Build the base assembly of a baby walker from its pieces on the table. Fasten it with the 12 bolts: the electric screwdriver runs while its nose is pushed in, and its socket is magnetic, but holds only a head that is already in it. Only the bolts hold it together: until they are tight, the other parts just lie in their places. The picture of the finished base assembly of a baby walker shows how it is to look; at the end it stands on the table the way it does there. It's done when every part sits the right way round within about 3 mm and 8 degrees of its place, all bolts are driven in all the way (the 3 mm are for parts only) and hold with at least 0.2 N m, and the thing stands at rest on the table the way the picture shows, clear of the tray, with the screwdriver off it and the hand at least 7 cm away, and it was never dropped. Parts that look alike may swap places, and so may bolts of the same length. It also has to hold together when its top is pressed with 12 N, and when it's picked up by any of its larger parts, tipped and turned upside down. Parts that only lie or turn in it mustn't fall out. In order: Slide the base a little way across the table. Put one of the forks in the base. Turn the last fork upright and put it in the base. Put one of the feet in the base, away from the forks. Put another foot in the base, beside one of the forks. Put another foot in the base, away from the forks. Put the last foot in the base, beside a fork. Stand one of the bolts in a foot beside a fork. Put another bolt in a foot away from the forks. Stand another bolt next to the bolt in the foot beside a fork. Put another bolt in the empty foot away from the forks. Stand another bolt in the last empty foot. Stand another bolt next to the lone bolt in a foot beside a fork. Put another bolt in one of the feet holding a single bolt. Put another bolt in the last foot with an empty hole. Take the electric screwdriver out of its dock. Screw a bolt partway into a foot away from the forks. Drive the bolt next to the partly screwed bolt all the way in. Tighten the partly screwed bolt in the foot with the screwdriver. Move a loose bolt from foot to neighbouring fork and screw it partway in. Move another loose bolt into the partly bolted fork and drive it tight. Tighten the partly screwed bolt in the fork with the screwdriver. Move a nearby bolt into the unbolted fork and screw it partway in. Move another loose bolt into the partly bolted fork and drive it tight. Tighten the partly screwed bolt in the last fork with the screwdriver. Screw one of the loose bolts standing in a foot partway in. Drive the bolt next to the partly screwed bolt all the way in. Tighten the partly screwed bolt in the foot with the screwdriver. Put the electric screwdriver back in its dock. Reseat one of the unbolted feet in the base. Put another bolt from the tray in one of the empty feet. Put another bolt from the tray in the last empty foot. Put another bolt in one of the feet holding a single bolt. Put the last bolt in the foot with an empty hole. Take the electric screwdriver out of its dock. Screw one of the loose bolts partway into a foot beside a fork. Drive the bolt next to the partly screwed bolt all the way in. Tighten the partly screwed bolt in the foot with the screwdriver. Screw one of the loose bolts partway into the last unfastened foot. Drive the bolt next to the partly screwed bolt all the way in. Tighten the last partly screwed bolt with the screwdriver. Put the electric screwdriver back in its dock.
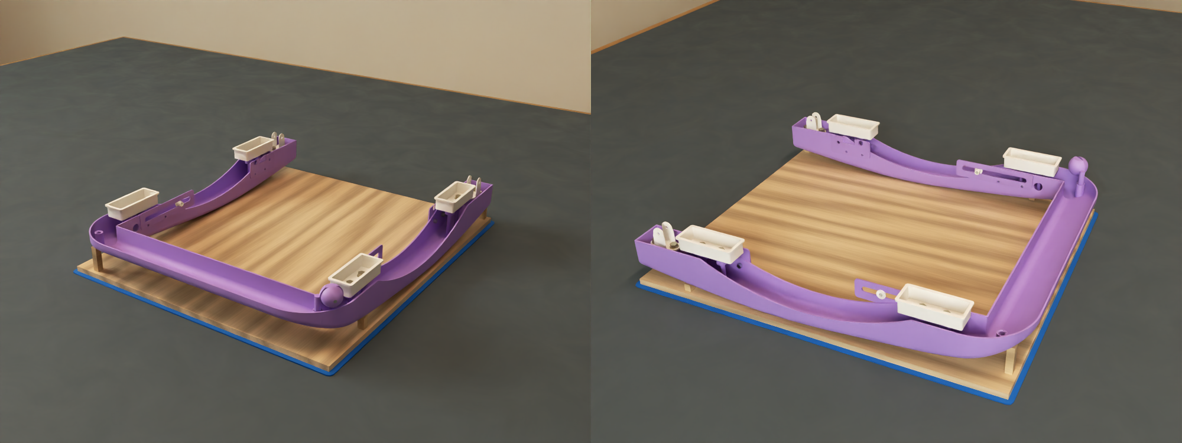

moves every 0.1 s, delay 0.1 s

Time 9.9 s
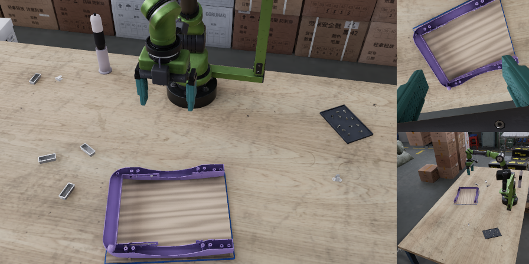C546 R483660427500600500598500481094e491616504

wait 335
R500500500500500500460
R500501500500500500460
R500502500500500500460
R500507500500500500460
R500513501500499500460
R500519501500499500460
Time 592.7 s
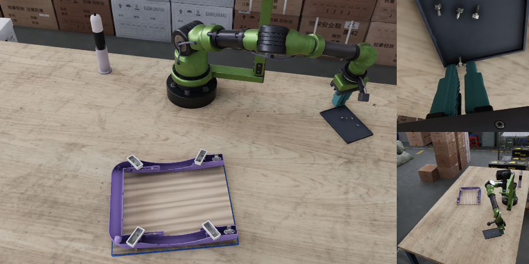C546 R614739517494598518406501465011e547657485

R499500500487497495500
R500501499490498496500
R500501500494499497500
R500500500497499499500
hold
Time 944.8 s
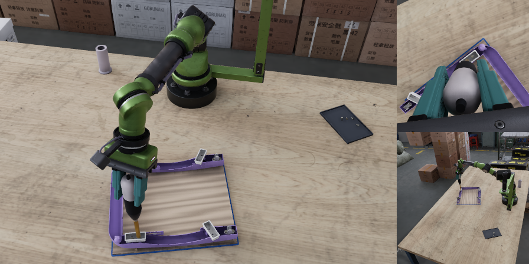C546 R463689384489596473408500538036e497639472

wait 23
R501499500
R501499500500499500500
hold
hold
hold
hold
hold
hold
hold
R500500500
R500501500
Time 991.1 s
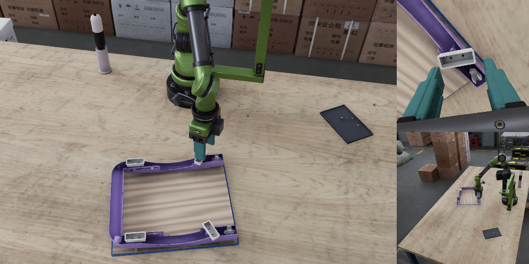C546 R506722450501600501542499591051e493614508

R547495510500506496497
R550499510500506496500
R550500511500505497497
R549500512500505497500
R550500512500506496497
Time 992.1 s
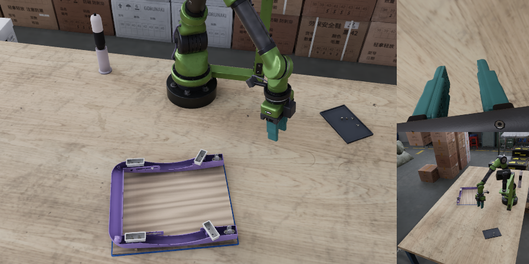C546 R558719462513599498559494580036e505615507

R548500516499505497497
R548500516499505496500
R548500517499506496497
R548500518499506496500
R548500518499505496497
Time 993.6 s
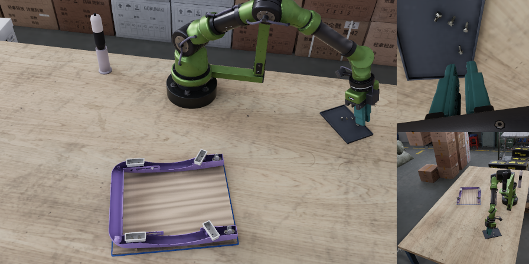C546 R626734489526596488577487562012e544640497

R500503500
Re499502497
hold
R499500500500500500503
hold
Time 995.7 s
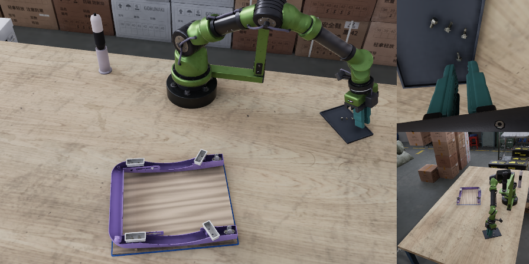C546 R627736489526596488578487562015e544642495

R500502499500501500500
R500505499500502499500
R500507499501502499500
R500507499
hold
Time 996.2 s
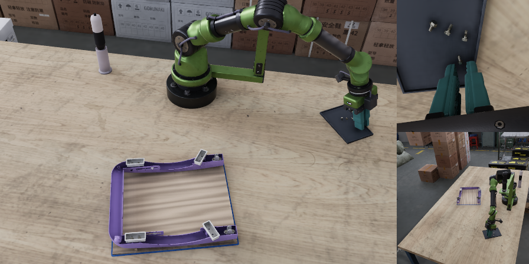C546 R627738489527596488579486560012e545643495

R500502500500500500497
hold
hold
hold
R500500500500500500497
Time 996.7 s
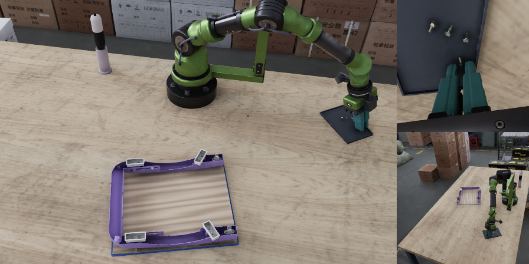C546 R627739489527596488579486560009e545643495

hold
hold
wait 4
Re505493515
hold
hold
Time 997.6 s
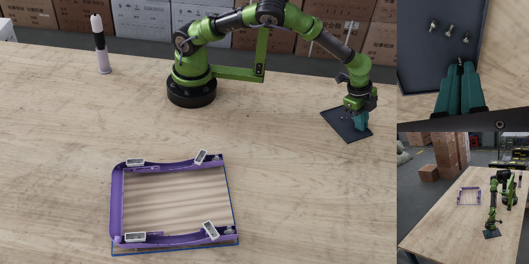C546 R627739489526596488579486560006e546642497

R500500500
R500499500
R501496500
R501493498499501500500e498500497
R502491494499504502500
R504492489498508504500e503507496
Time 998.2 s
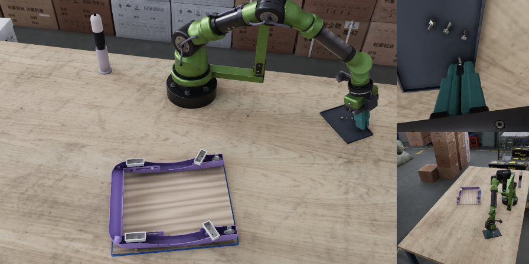C546 R627738488527596487579486559006e546641498

R506495485497511505500e509513497
R507499481496512506500e512519497
R507501483496512506500e513522495
R505501486497510505500e511522495
R503503490499506503500
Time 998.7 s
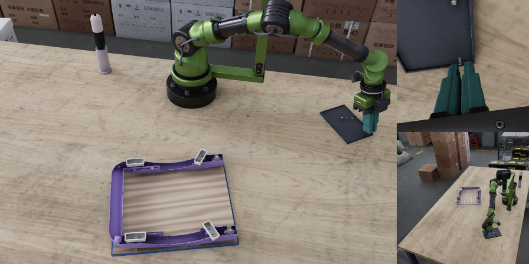C546 R630735480514597478590497544006e551649496

R502504495499503501500
hold
hold
R500500500500500500500
hold
hold
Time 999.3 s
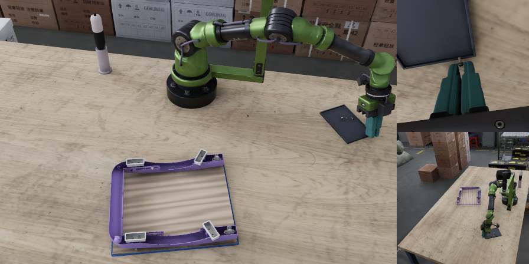C546 R631737478510597476593500538006e553653495

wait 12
R500502499501500500500
R499503499502501500500
R499504499
R500504500
hold
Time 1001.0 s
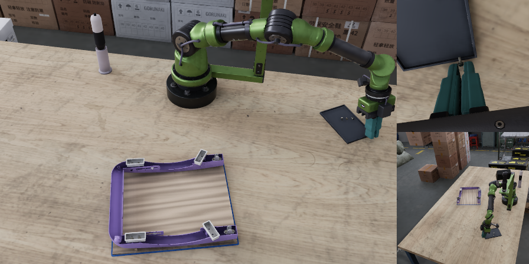C546 R631738477509597478593500537006e553654495

hold
hold
hold
hold
R500500500500500500505
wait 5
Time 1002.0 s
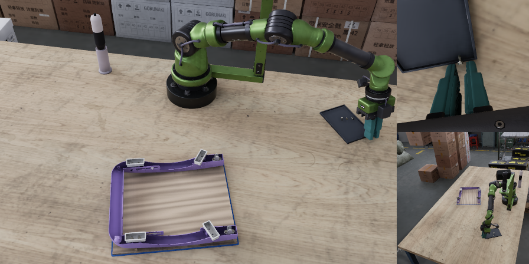C546 R631738477509597478593500537011e553654495

R500500500501500500500
R500500500502500501500
R500501500504500502500
R500501500508499504500
R500501500512499505500
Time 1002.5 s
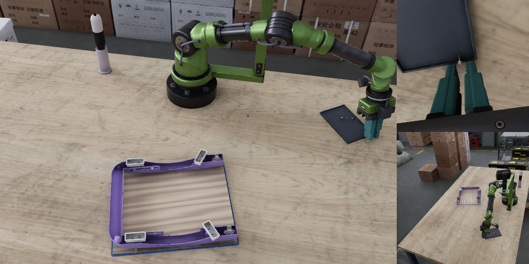C546 R631738477508598481593500537011e553655494

R500501500514498506500
R500502501513498505500
R500501502509499504500
R500501501505500502500
R500501500502500501500
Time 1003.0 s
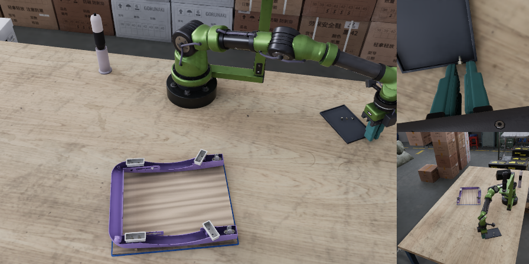C546 R631739478499600502592500539011e557666493

hold
hold
hold
Re498502496
hold
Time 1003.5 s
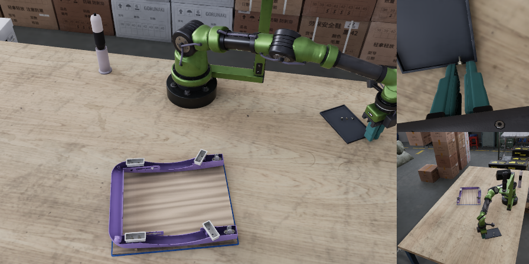C546 R631739478498600504592500539011e557667493

hold
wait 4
R500500500500502500500
R499500499500505500500
R498500499499508500500
R498500499499509500500
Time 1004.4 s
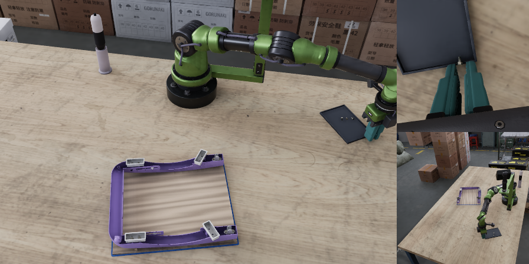C546 R631739478499600504593500536011e557667492

R499499499500507500500
R500499499500504500500
R500500500
hold
hold
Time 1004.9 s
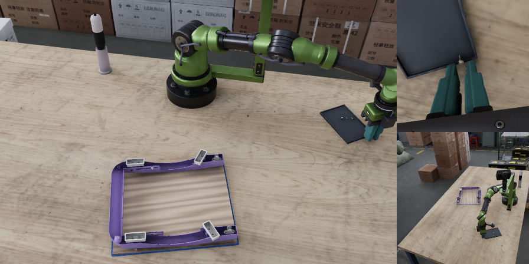C546 R630739477499600503596500526011e556666491

R500500500500500500497
hold
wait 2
R500500500500500500497
hold
hold
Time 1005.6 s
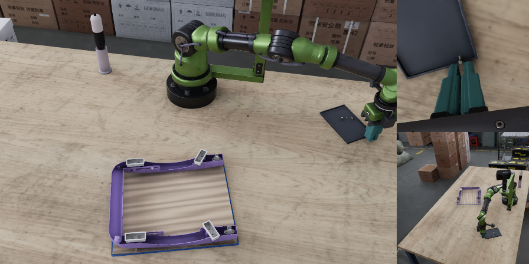C546 R630739477499600503596500526005e556666491

hold
hold
R500500500500500500507
hold
hold
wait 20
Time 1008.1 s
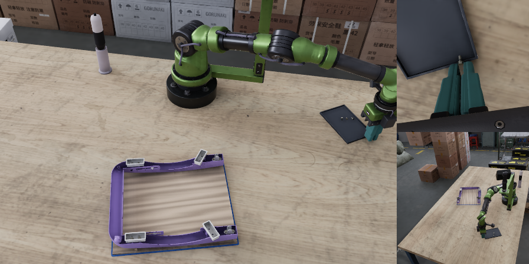C546 R630739477499600503596500526005e556666491

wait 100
R500498500
R499494500
R497487498500501500500
R493480495499503499500
R486473489497505498500
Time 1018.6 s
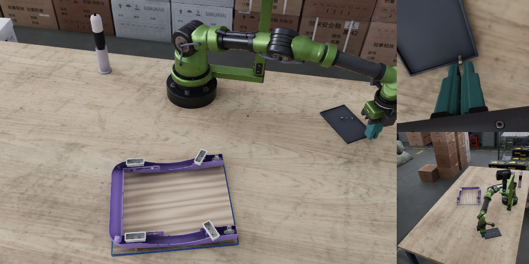C546 R629736477499600503597500526005e555664491

R478467484496507498500
R470465479496510498500
R465467476495512497500
R464472474494513497500
R464479474493513498500
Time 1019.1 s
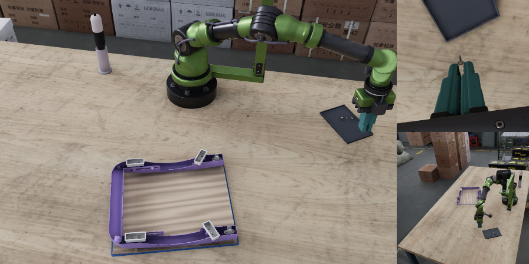C546 R616719468504600495599497511005e540645487

R463487473493513498500e468476499
R462493473493513498500
R463498473493513499500
R463500473493513499500
R463500473493512499500
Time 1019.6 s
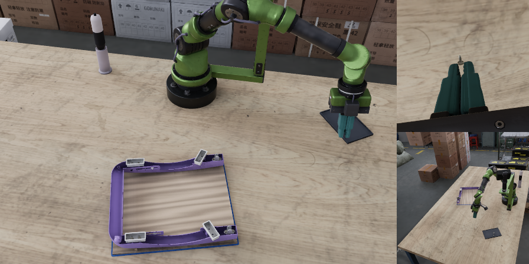C546 R596713453505598481599492487005e523632488

R463500473493512500500
R463500473493513500500
R463500473493513500500
R463500473493512501500
R463500473492512502500e489495502
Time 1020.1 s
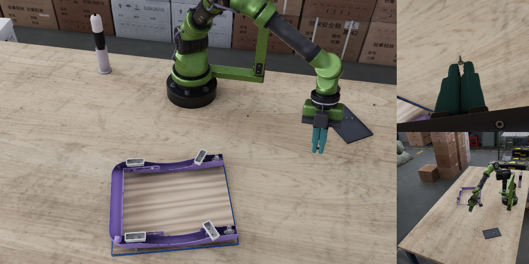C546 R576713439500595468593488465005e514625491

R463500473492512502500
R463500474493512502500
R463500474493512502500
R463499474493512502500
R462500473493512503500
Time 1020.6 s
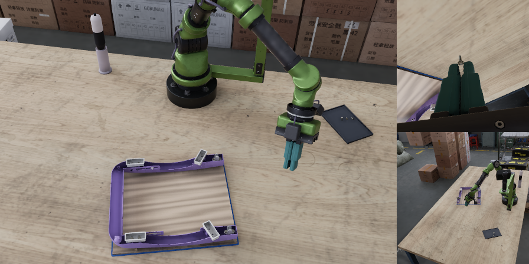C546 R555713424488589456583485447005e509623492

R463501473493512503500
R463501473494512503500
R463499473494512504500
R463499473494511505500
R464500473494511505500
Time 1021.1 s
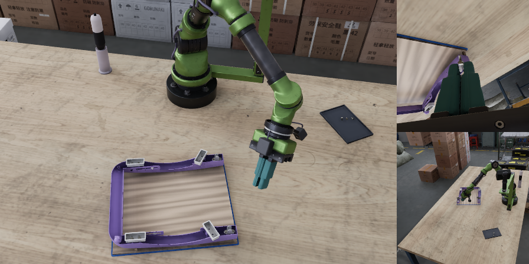C546 R535713410472582450570482431005e508625489

R463500473494512505500
R464501474494512505500
R465504475495511505500
R468508476496510505500
R473513481497508504500e499517482
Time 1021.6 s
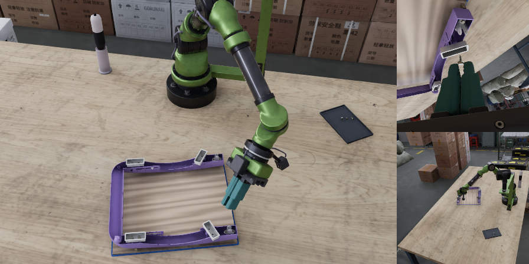C546 R515714395454574450555480419005e509631482

R480517486497506503500
R488518491498503502500
R495515496499501501500
R498509499
R500504500
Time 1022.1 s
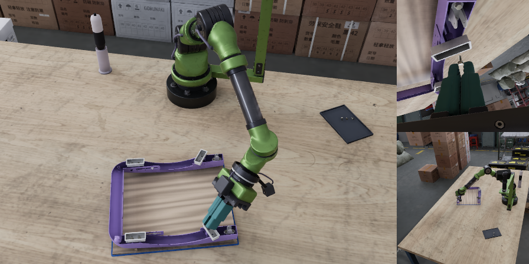C546 R505722389446569452548479415005e509639475

hold
hold
R500500500
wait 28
R500501500
R501503500499501500500
R501505499498501499500
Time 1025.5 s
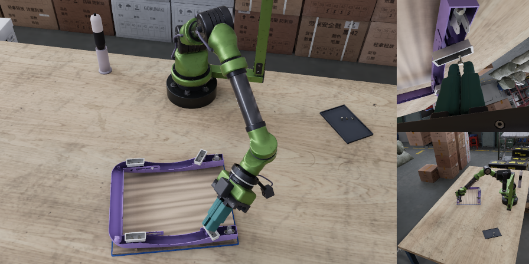C546 R505723389446569452548479415005e510639474

R500506499
R500506500
R500504500
hold
hold
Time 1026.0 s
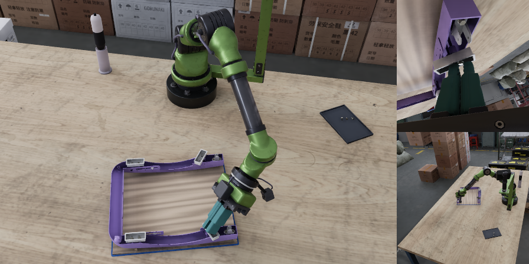C546 R505726388446569452548478415005e510641473

hold
Re505500502
hold
hold
hold
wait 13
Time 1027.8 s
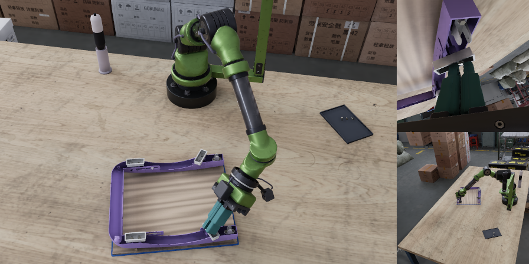C546 R505726388446569452548478415005e511640474

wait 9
R500501500
R500502500
R500502500
hold
hold
hold
hold
Re505500502
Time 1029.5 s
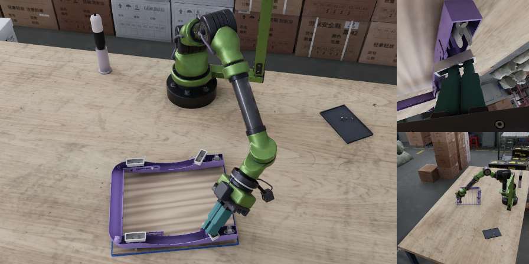C546 R505726388446569452548478415005e511641474

hold
R501500500
hold
hold
hold
hold
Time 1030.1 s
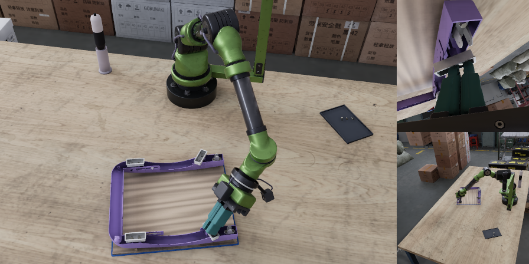C546 R505726388446569452548478415005e513641474

hold
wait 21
R500499500500500502500
R501499500500500505500
hold
hold
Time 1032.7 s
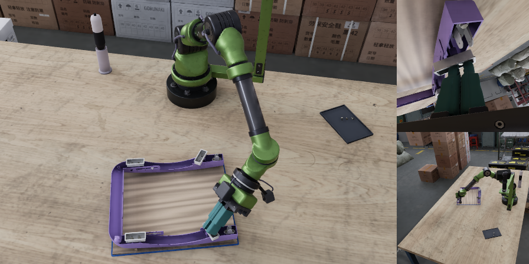C546 R506726388443567452548480415005e514641474

hold
hold
hold
R500500500500500500515
R500500500500500500504
hold
